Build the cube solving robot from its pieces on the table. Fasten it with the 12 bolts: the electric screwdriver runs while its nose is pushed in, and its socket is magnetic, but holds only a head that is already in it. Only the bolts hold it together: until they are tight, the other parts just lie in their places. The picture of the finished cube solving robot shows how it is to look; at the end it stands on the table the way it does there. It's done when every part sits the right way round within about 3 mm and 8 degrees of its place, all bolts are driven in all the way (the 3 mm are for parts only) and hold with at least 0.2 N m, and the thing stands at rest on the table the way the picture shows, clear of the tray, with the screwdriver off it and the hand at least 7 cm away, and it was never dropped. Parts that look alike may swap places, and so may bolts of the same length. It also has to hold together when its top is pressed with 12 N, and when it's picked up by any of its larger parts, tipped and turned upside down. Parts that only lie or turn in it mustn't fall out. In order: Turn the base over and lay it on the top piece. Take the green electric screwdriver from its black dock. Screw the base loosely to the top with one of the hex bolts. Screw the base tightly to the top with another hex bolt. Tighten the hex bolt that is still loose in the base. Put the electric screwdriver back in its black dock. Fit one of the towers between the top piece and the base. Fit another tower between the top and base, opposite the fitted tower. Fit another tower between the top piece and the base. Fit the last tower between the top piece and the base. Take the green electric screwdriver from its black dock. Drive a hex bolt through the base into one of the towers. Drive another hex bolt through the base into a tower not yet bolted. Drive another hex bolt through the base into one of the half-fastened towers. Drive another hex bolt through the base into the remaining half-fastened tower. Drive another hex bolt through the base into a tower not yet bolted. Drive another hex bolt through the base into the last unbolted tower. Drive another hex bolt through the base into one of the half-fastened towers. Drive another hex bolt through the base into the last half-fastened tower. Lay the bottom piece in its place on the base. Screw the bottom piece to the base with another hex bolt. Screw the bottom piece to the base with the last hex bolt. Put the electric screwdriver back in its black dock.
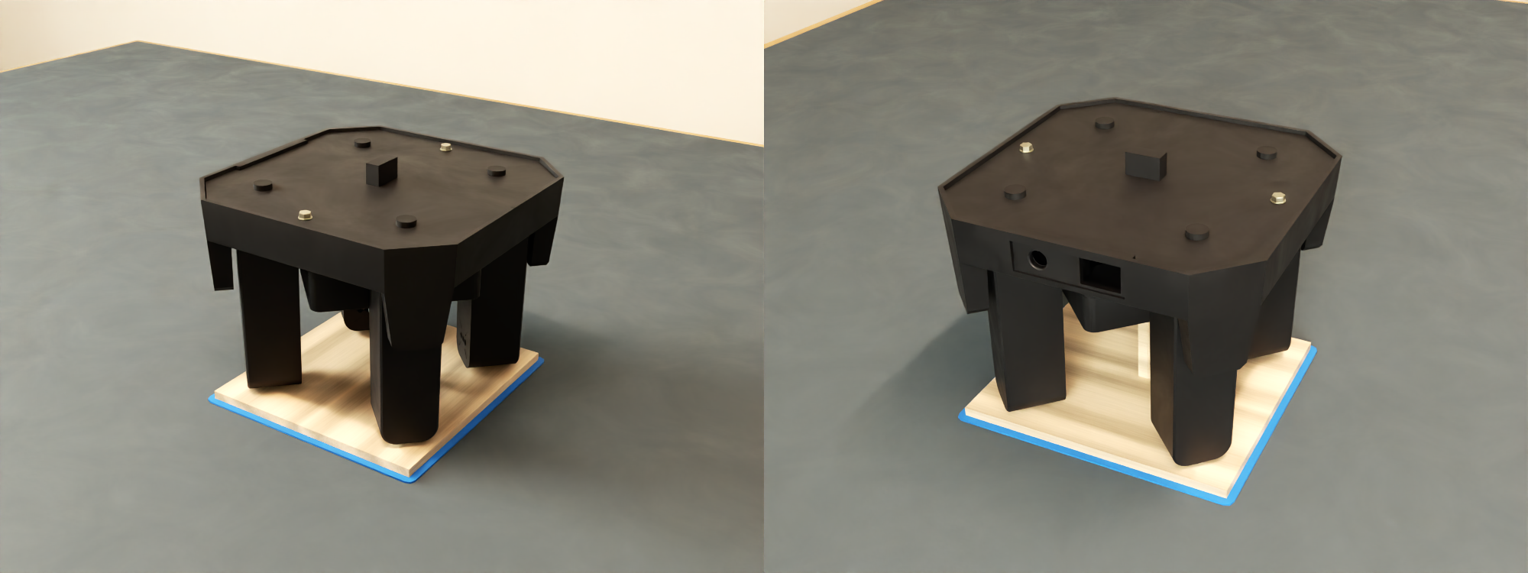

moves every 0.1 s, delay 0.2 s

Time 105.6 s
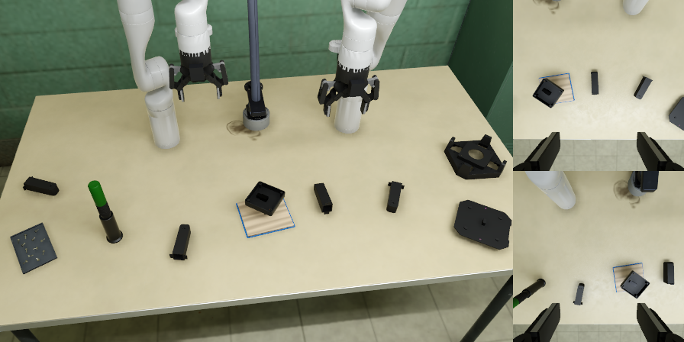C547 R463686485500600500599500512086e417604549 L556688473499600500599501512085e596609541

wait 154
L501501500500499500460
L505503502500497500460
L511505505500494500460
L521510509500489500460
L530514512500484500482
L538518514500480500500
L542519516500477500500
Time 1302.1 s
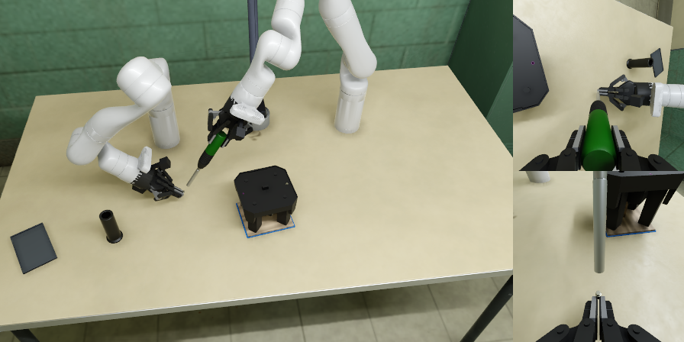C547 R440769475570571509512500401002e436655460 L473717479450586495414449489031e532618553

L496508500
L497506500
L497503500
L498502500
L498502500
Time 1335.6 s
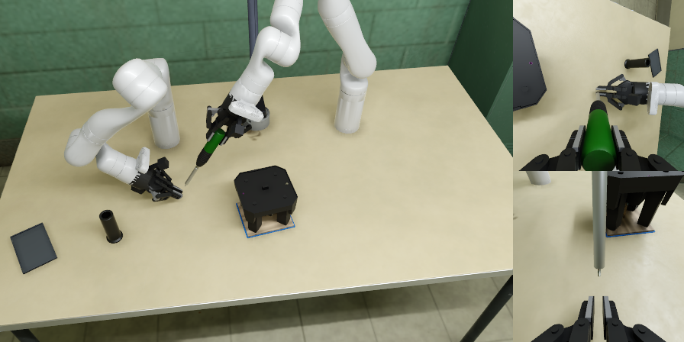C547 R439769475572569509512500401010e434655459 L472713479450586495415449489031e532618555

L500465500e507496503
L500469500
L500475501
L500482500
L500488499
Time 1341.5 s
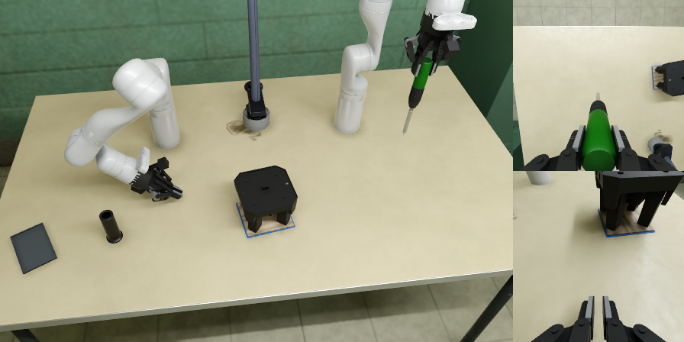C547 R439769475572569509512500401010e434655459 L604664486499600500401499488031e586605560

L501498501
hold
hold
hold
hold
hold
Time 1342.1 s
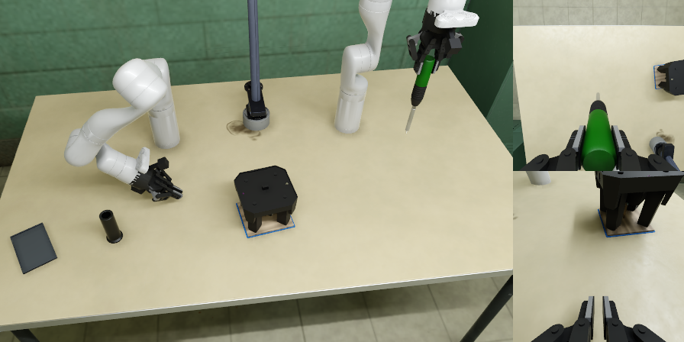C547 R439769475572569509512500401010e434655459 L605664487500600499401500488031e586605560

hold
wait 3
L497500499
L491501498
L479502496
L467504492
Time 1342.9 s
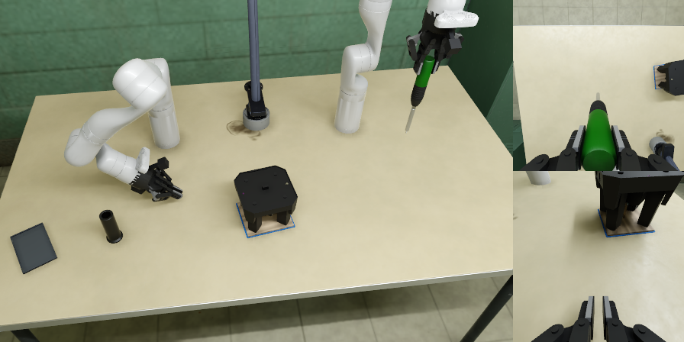C547 R439769475572569509512500401010e434655459 L605664487500600499401500488031e586605560

L458506490
L454508491
L451509490500500500500
L448510489
L447510489
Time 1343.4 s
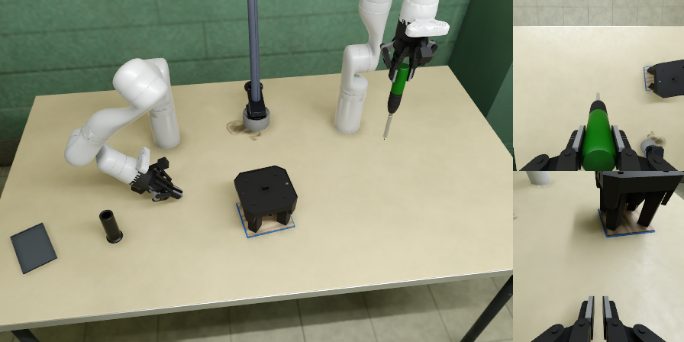C547 R439769475571569509512500401010e434655459 L587667482500600500401500488031e585605559

L447507488
L446508488
L445508488
L447508488
L450508488501500501500
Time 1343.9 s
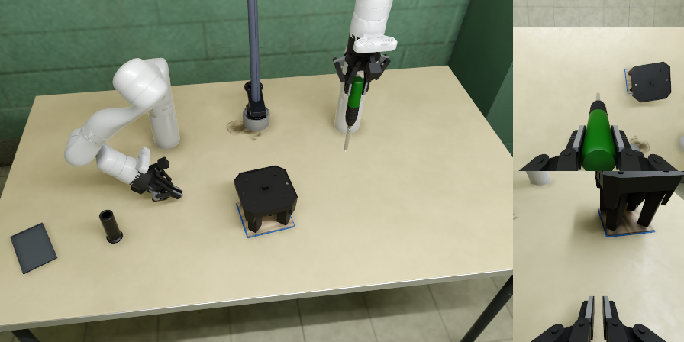C547 R439769475571569509512500401010e434655459 L559672476500600500401500488031e582606549

L451508489
L449509488
L446508488
L445508488
L446508488
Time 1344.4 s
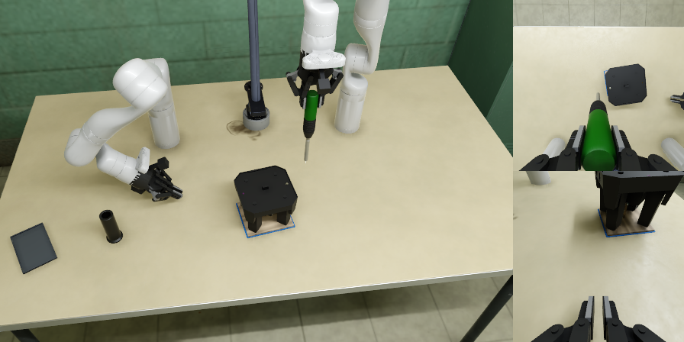C547 R439769475571569509512500401010e434655459 L531677469500600501401500488031e573611533

L446510488
L449511490
L455511491
L465511492
L474511493
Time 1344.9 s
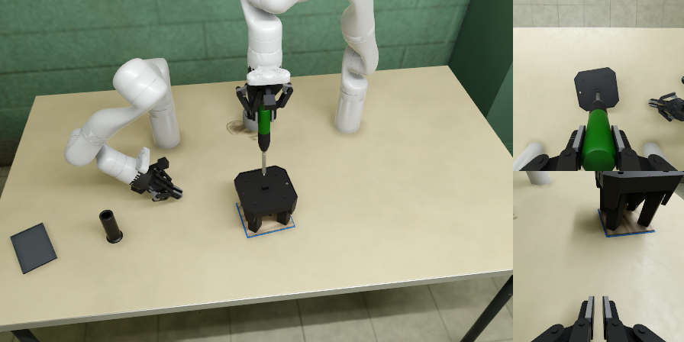C547 R439769475571569509512500401010e434655459 L502682462500600501401500488031e554622517

L484509495
L494507498
L499504499
hold
hold
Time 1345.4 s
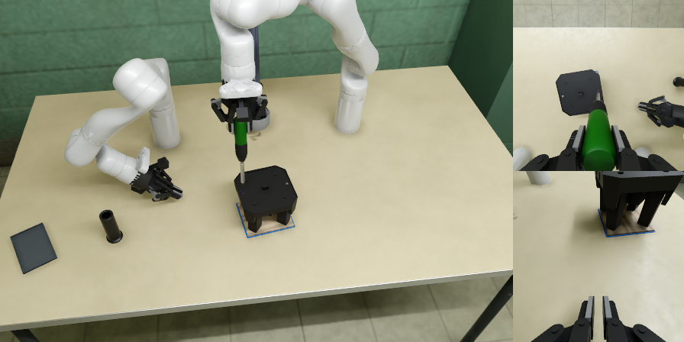C547 R439769475571569509512500401010e434655459 L490688459500600501401500488031e544630511

hold
hold
hold
hold
hold
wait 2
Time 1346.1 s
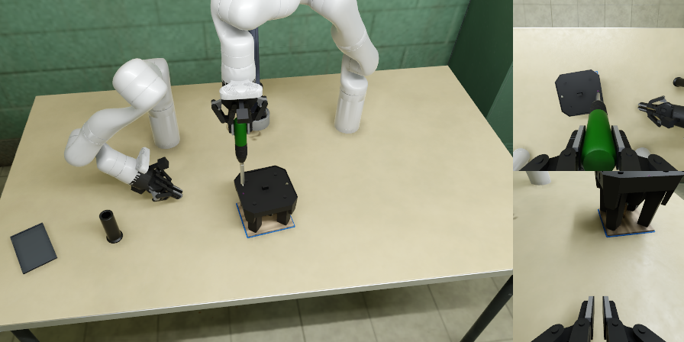C547 R439769475572569509512500401010e434655459 L490688459500600501401500488031e544629511

hold
hold
hold
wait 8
L500501500
L500504500
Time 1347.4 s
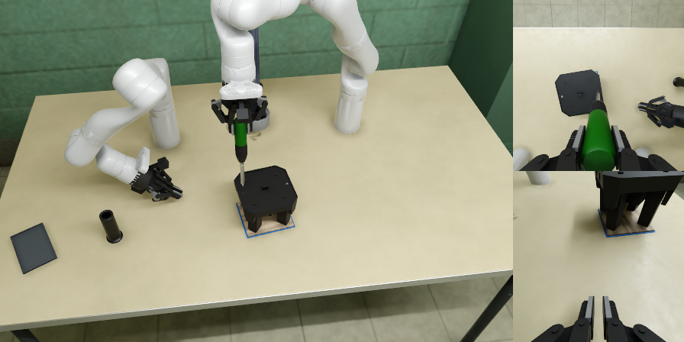C547 R439769475572569509512500401010e434655459 L490688459500600501401500488031e544629511

L500508500
L501510500
L501511501
L500509500
L500506500
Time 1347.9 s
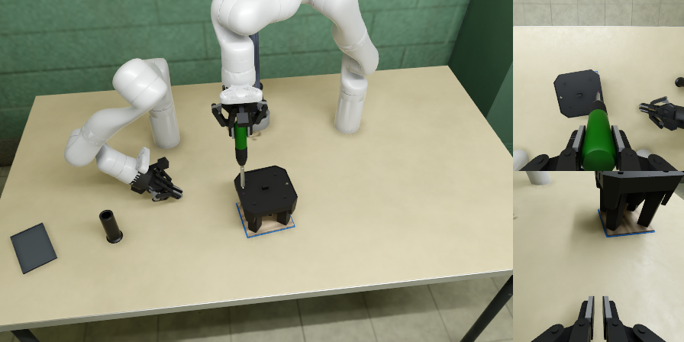C547 R439769475572569509512500401010e434655459 L490692459500600501401500488031e545628512

L500504500
L500503500
L500501500
L500501500e503501497
hold
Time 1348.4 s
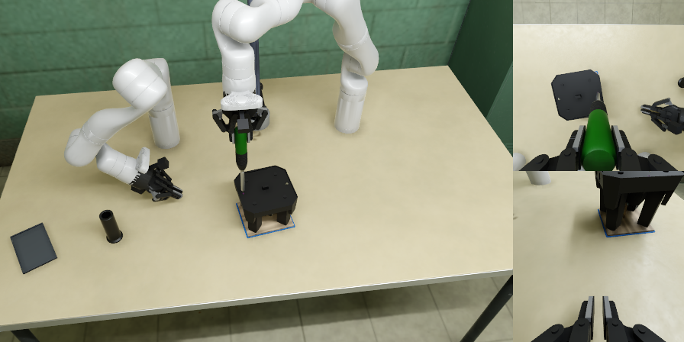C547 R439769475572569509512500401010e434655459 L490696459500600501401500488031e546628512

L501501500
L500501500
L500500500
L500500500
L500501500
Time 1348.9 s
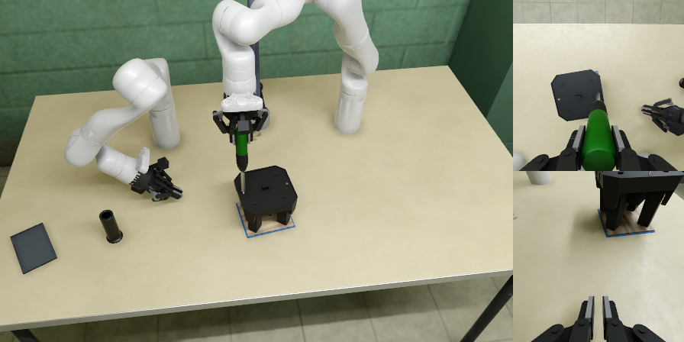C547 R439769475572569509512500401010e434655459 L490697459500600501401500488031e547628512

hold
L500501500
L500501500
hold
L500500500
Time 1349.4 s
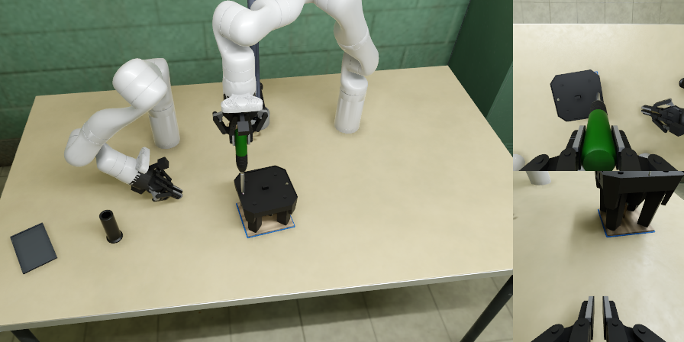C547 R439769475572569509512500401010e434655459 L490697459500600501401500488031e547628512

hold
L500500501
hold
hold
hold
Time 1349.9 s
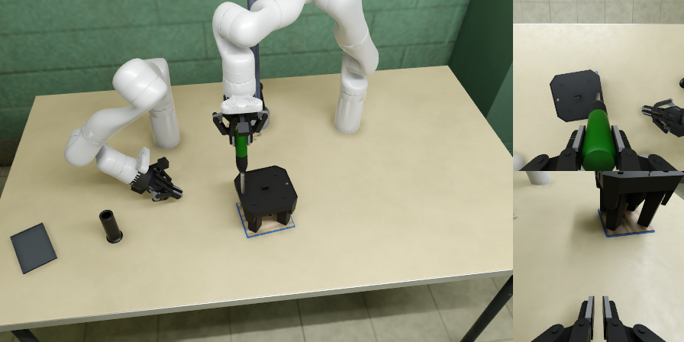C547 R439769475572569509512500401010e434655459 L490698459500600501401500488031e547628512

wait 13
L500500500
hold
L500501500
L500501500
L500501500
hold
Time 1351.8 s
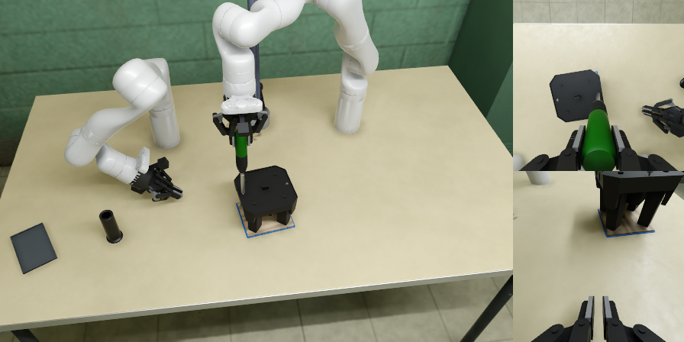C547 R439769475572569509512500401010e434655459 L490698459500600501401500488031e547628512

hold
hold
hold
hold
hold
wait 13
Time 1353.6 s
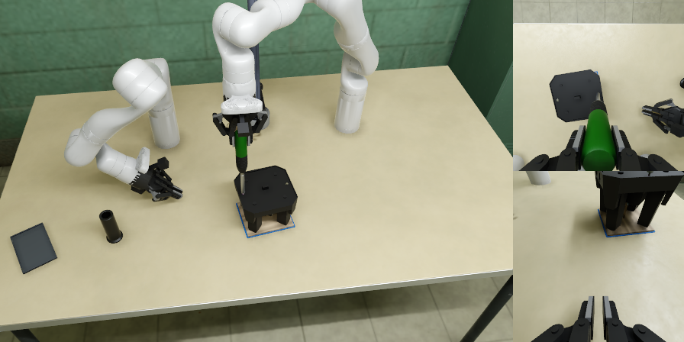C547 R439769475572569509512500401010e434655459 L490698459500600501401500488031e547628512

L500502500
L500503500
L500504500
L501504500
L501504500
L500504500
L500504500
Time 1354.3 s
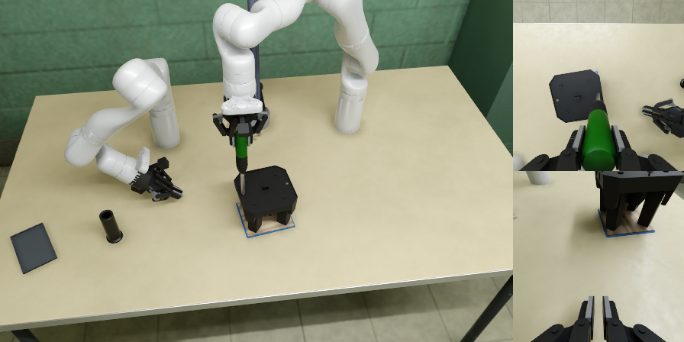C547 R439769475572569509512500401010e434655459 L490699459499600500401499488031e548627512

hold
hold
L500504499
L500505499
hold
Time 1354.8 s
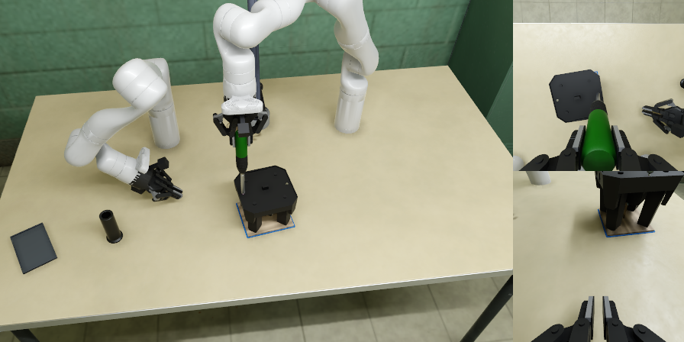C547 R439769475572569509512500401010e434655459 L490699459499600500401499488031e548627512

hold
hold
hold
hold
hold
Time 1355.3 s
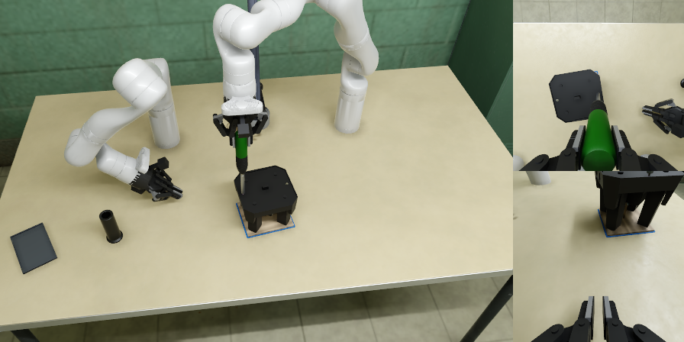C547 R439769475572569509512500401010e434655459 L490699459500600501401500488031e548627512

L500501499
L500500499
L500500499
L500500500
hold
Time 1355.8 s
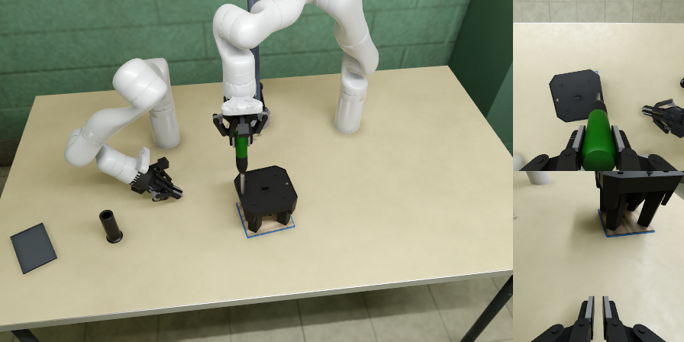C547 R439769475572569509512500401010e434655459 L490699459500600501401500488031e547628512

hold
hold
hold
hold
hold
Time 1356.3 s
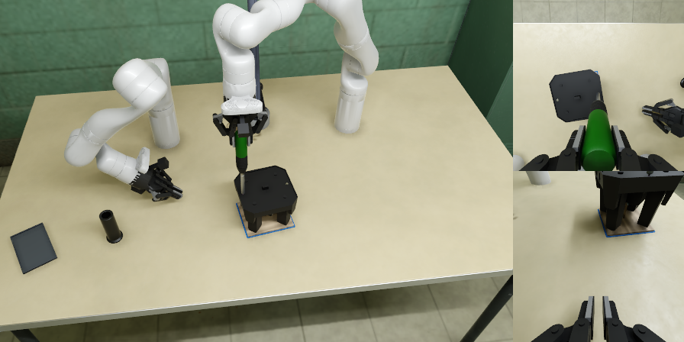C547 R439769475572569509512500401010e434655459 L490699459500600501401500488031e547628512

hold
hold
hold
hold
hold
